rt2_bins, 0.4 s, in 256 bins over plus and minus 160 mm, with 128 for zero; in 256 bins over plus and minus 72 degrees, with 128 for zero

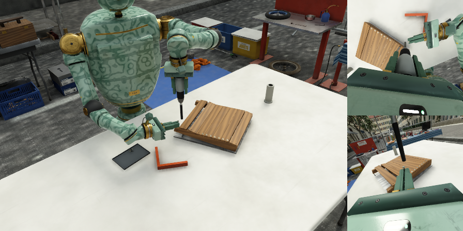R 520 81 141, -1 99 -11, 100 1 0, 2. L 525 107 308, 0 0 -100, -50 -87 0, 36. Base. Camera 1468 -292 893, -77 30 -57, 40 92 -6

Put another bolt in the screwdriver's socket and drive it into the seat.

0 128 128 128 128 128 128 255 126 116 128 128 128 128 194 128 128 128
